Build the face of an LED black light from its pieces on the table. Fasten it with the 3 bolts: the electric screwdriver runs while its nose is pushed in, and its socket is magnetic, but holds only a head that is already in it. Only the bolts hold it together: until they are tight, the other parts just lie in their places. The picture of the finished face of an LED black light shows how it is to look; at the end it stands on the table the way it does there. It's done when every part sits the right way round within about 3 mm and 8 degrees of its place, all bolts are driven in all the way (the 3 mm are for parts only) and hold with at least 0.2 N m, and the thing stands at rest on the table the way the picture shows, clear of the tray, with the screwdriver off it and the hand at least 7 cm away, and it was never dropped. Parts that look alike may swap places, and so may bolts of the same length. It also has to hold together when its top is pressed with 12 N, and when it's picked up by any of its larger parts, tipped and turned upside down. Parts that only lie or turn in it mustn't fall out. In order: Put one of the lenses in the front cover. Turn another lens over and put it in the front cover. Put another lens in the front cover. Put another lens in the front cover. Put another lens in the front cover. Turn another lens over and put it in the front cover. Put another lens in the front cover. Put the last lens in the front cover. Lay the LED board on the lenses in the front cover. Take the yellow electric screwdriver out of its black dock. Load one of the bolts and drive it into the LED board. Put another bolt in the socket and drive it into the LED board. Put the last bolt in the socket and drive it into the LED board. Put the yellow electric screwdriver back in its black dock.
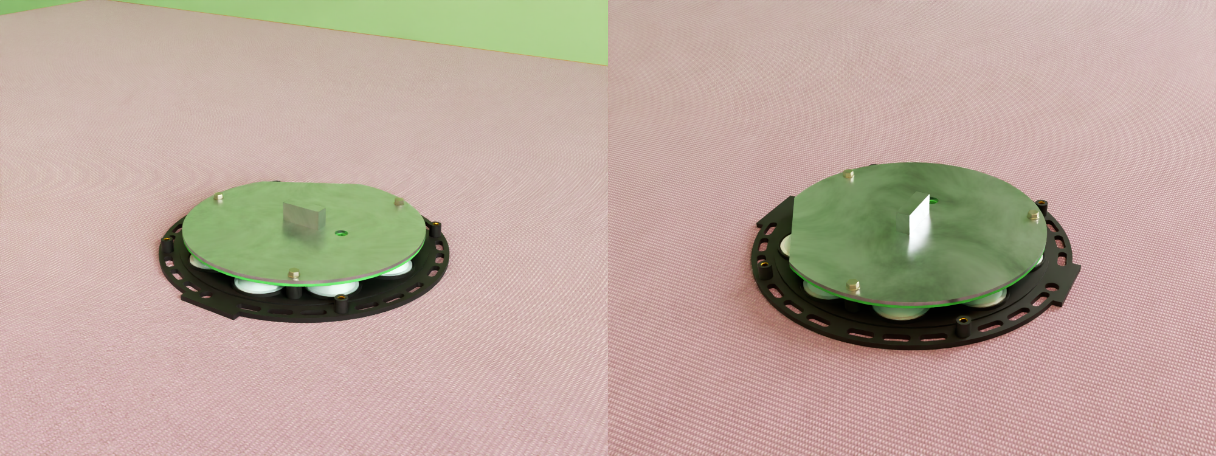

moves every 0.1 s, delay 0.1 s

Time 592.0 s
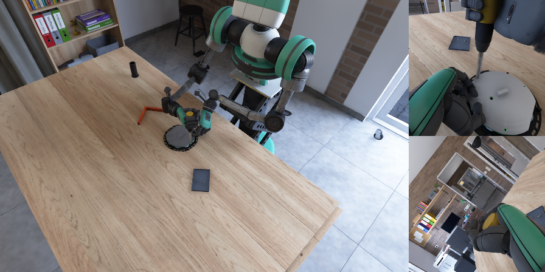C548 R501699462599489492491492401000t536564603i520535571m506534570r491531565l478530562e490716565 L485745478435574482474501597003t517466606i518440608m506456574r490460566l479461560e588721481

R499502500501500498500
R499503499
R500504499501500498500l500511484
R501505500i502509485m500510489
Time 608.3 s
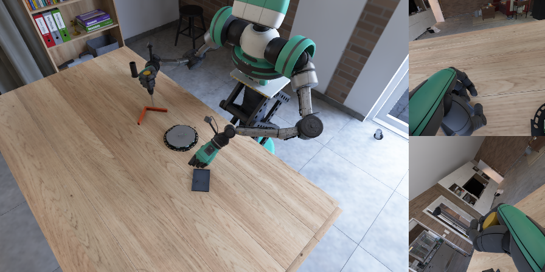C548 R448666481565490424424491436000t535564603i520537568m506536568r491532563l478531560e481711594 L490736427455587517557514581006t518469606i518438608m506457574r490460566l478461560e612690441

L507499484496518495500
L507499484496518495500
Rm499508493r498512493l501511488 L506499485496518495500
Ri501507490 L507498485496518496500
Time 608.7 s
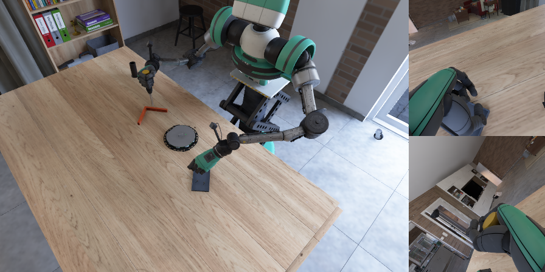C548 R447666481564490424423491437000t535564603i520537568m506536568r491532563l478531560e481711594 L493737420467592523578513562006t518469606i518438608m506457574r490460566l478461560e611682437

L507498485497518496500
L507499484497518495500
L506499485496518495500
Rm500508493 L506499486496518496500
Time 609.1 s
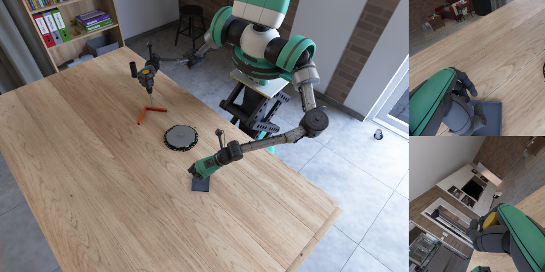C548 R447666481564490424423491437000t535564603i520537568m505536568r491532563l478531561e481711594 L496736414478594525590510542006t518469606i518438608m506457574r490460566l478461560e609679435

L506499487496519496500
L506499487496519496500
L505501488496518495500
L505503490496517495500
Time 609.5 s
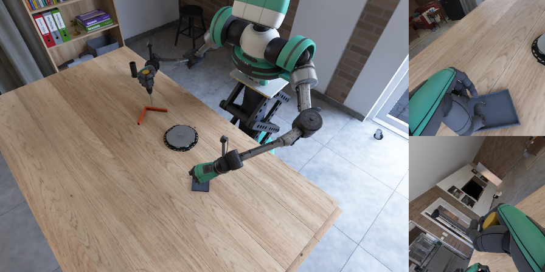C548 R447666481564490424423491437000t535564603i520537568m505536568r491532563l478531561e481711594 L500736407492597524599505511006t518469606i518438608m506457574r490460566l478461560e599679435

L504505491496514496500
L503508492497510498500
L502512494499506499500
Rm500508492 L502514496
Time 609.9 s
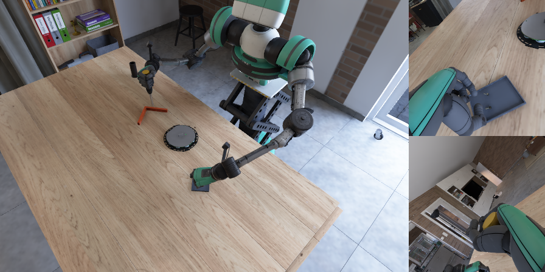C548 R447666481564490424423491437000t535564603i520537568m505536568r491532563l478531561e481711594 L501739404501598520600501494006t518469606i518438608m506457574r490460566l478461560e593679436

L502511498
hold
hold
R500499501501500500500
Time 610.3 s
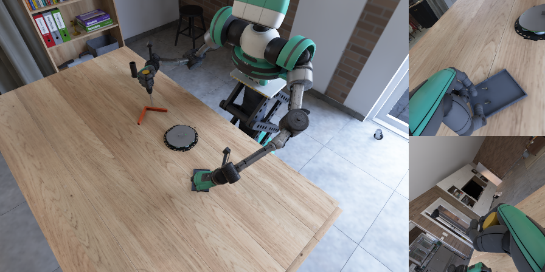C548 R447666481564490424423491436000t535564603i520537568m505536568r491532563l478531561e481711594 L502743403502598521600500492006t518469606i518438608m506457574r490460566l478461560e591681437

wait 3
R501499500
hold
Rl500510487
Rm501508492
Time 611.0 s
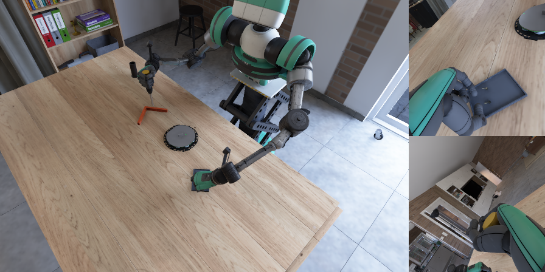C548 R447666481564490424423492436000t535564603i520537568m506536568r491532563l478531560e481710595 L502743403502598520600500492006t518469606i518438608m506457574r490460566l478461560e591681437

hold
hold
hold
Rm500508493
Rl501510488
hold
Rr498512492
hold
Rm499508492
hold
hold
Rl502510487
hold
Rm500508493
hold
Rr498512493
hold
hold
hold
hold
hold
hold
hold
Ri500507490
Rr499512493
hold
hold
Rl502511488
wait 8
Rr498512493
Ri501507490l501511488
hold
hold
hold
hold
hold
hold
hold
Rr498512492
Rl501510488
hold
hold
hold
hold
hold
Rm501508492
hold
hold
hold
hold
Rm500508493
hold
Rm499508493
hold
hold
hold
Rr499512493
hold
hold
hold
hold
hold
hold
hold
Rr498512493
hold
hold
Rm500508492
hold
L500501501
L501506504t500497499i500503499r500500499l501500499
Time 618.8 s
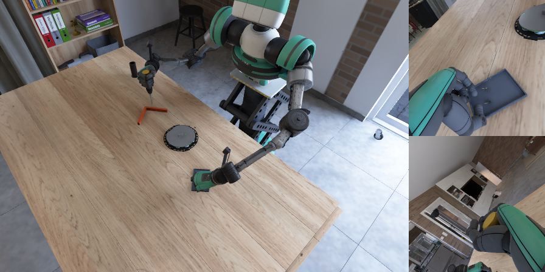C548 R447666481564490424423492436000t535564603i520537568m505536568r491532563l478531560e481710595 L502743403502598520600500492006t518469606i518438608m506457574r490460566l478461560e591681437

L502511506t500495498i501505498m500500497r500500497l501500497
L502512505t500493497i501506497
L500509503t501495498i501505498m500500497r500500497l501500497
L500507502t500503502i499497502m500500503r500500502l500500502
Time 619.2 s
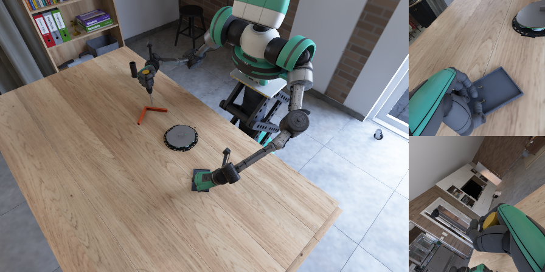C548 R447666481564490424423492436000t535564603i520537568m505536567r491532563l478531560e481710595 L502748405502598520600500492000t518463604i519443605m506457571r490460564l479461557e591683438

L500506501r500500502l500500502
L499504501
L497501501r500500501l500500501
L496501501
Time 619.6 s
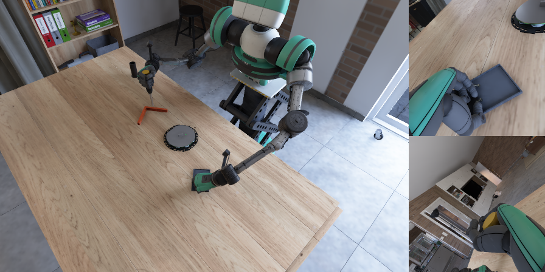C548 R447666481564490424423492436000t535564603i520537568m505536567r491532563l478531560e481710595 L502750405502598520600500492003t518467606i518439608m506457574r490460565l479461559e590684438

L496501500
L496500500
Rr498512492 L496500501
hold
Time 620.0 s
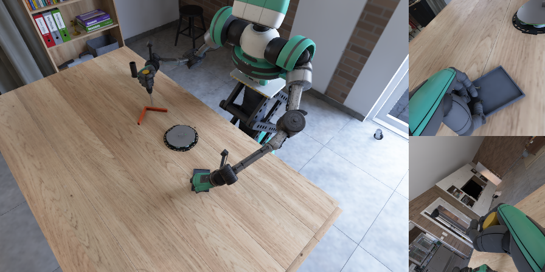C548 R447666481564490424423492436000t535564603i520537568m505536567r491532563l478531560e481710595 L500750405502598520600500492004t518467606i518439608m506457574r490460566l479461559e588684439

L501500501
hold
hold
Rm500508493
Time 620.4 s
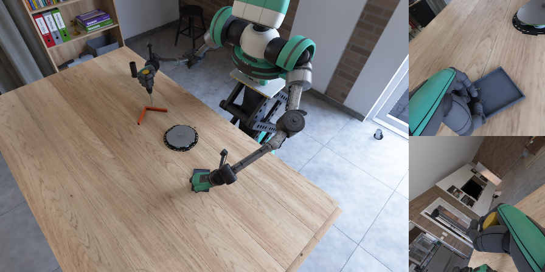C548 R447666481564490424423492436000t535564603i520537568m505536567r491532562l478531560e481710595 L500750405502598520600500492004t518467606i518439608m506457574r490460566l479461559e588684439

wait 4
Lt499499501i500501500
Lt500499500
L501501500t500496498i501504498m500500498r500500498l500500499
Rr499512493 L500502500t501496498i501504498m500500497r500500497l500500497
L500500500i501504498m500500497
L500503500t500497499m500500497r500500497l501500497
Lt500498500i500501500m500500497r500500497l501499498
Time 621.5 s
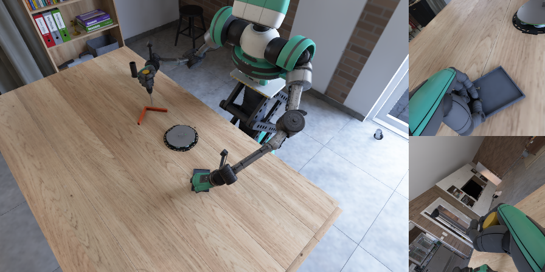C548 R447666481564490424423492436000t535564603i520537568m506536568r491532563l478531560e481710595 L500750405502598520600500492000t518463605i519444606m506457572r490460563l479461557e588684439

Ri500507490 Li500501500m500500497l501499498
L500502501500500500500t500498500i500501500m500500497r500500497l500500498
Lt500497499i500502500m500500497l500500498
Lm500500497r500499497l500500498
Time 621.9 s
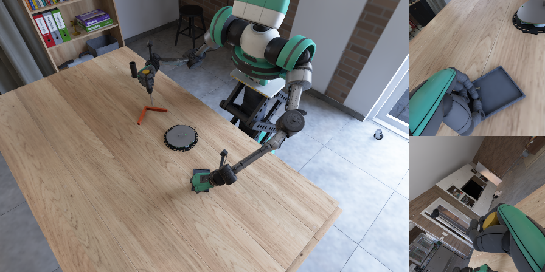C548 R447666481564490424423492436000t535564603i520537568m506536568r491532563l478531560e481710595 L500750405502598520600500492000t518461604i519445606m507457567r490460560l479460554e588684439

Li500502500m500500497l500499498
L501502500i500501501m500499498
Rl502511488 L501503500t499498500i500501500r499499499
Lm500499499l500499499
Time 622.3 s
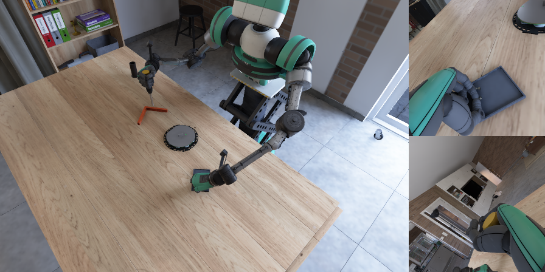C548 R447666481564490424423492436000t535564603i520537568m506536568r491532563l478531560e481710595 L500751405502598520600500492000t519460604i519446606m507456564r491459557l479460552e588684439

Rr498512493 Li500501500m500499499r499499499
Ri501507490 Lt500498500i500502500r500499499
hold
Lr500499499
L501504500
hold
Le495522513
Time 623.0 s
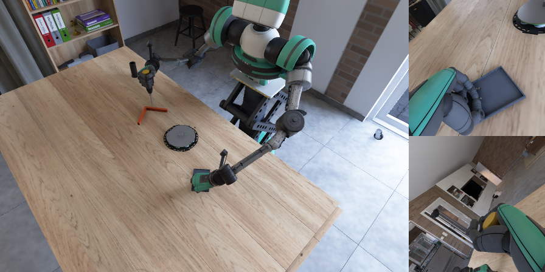C548 R447666481564490424423492436000t535564603i520537568m506536568r491532563l478531560e481710595 L500750405501598520600500492000t518460604i519446606m507455563r490457556l478459551e588684439

Rl501510488
Lt500497499
Rr498512492
hold
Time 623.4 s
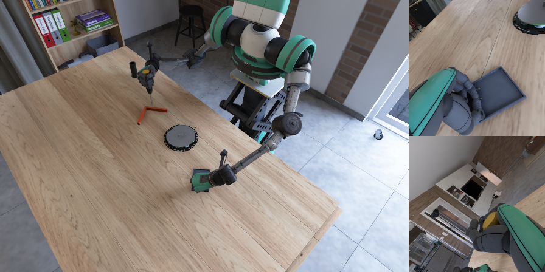C548 R447666481564490424423492436000t535564603i520537568m506536568r491532562l478531560e481710595 L500750405501598520600500492000t518460604i519446606m507455563r490457556l478458551e587689442

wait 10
Rm500508492
hold
hold
hold
hold
hold
hold
hold
Rr499512493
hold
hold
hold
Rm500508493
hold
Rr498512493
hold
hold
hold
hold
R501500499 L502503500t500497499i501503499
R507500499499498502500 L501500500t500496498i501504498
R515501499497496505500 L501495500i501505498
R526503500495494507500 L501487501t500495498
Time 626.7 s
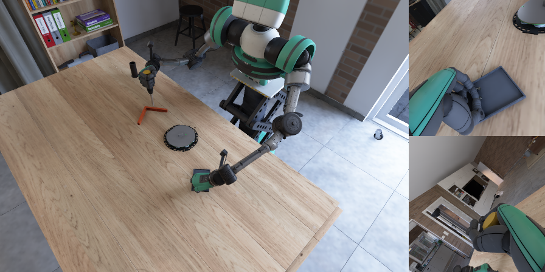C548 R449666481566490425425490435000t535564603i520537568m506536568r491532563l478531560e481711594 L500750405502598520600500492000t518459605i520446606m507455563r490457556l478458551e587689442

R534505501494492509500 L501479502
R540508502492490511500 L503475506502501502500
R542511503491489512500 L504475512505503504500
R541513503492489512500i500507490 L507481518508505508500i501505497
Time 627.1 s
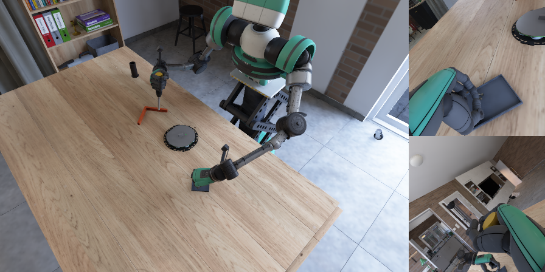C548 R465670482576492435436473429000t535564603i520537568m506536568r491532563l478531560e489716592 L501741407500598522600502491000t518459605i519446607m507455563r490457556l478458551e591688440

R540513504492489512500 L508487523511506510500
R539514504491489512500m499508492 L511490529512506511500
R538515504491489512500 L513491535511506510500
R537516504492489512500 L514491536509504508500
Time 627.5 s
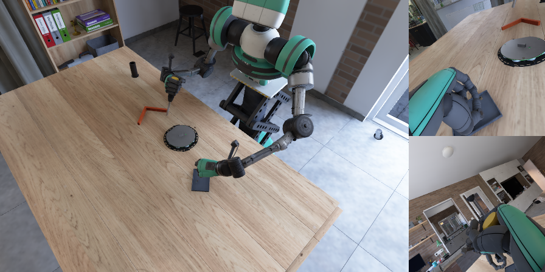C548 R484677485586499450456451425000t535564603i520537568m505536568r491532563l478531560e500722588 L504735421487592538596520483000t518459605i520446607m507455563r490457556l478458551e602693442

R535517504492489512500 L512492533506503505500
R532519503491489512500 L509494526504502503500
R530521503491489512500i501507490 L506495517t501495498e513500501
R529523503492489512500 L503498508502501501500
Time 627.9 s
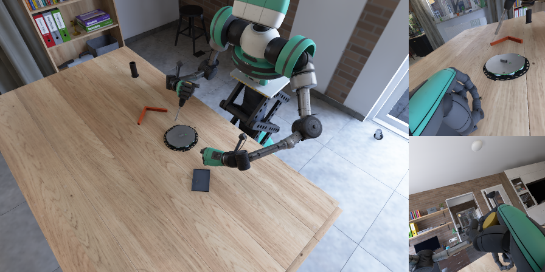C548 R497684487592507462474437427000t535564603i520537568m505536567r491532563l478531560e504723586 L508732432483589543595527482000t518459605i520446607m507455563r490457556l478458551e610696444

R529523502492489512500 L501499503
R527523501491489513500m500508493r498512492
R526523501491489513500
R525524501492489512500e494498493
